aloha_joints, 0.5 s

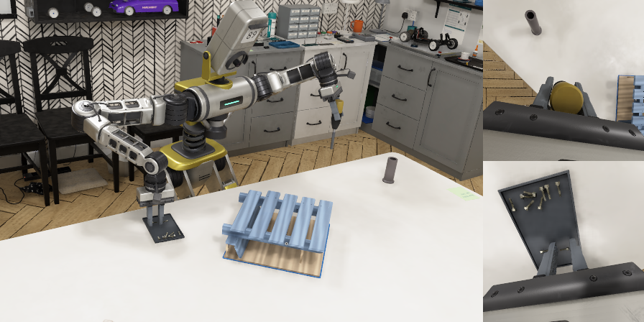R joints 84 113 -105 132 -102 73 41, 213 -427 16, 0 0 -100, -36 -93 0, 23. L joints 126 66 -94 123 -86 101 -105, 394 285 284, 39 15 -91, 34 -94 -1, 36. Torso joints 314. Base. Camera 1391 -1341 944, -61 67 -42, 72 69 7
[2.193, 1.153, -1.637, 2.155, -1.506, 1.757, -1.832, 0.33, 1.461, 1.980, -1.833, 2.305, -1.788, 1.276, 0.719, 0.21, 0.314, 0.000, 0.000, 0.000]

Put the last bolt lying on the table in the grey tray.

[2.195, 1.152, -1.635, 2.155, -1.504, 1.759, -1.832, 0.24, 1.494, 1.923, -1.722, 2.238, -1.690, 1.382, 0.691, 0.21, 0.314, 0.000, 0.000, 0.000]
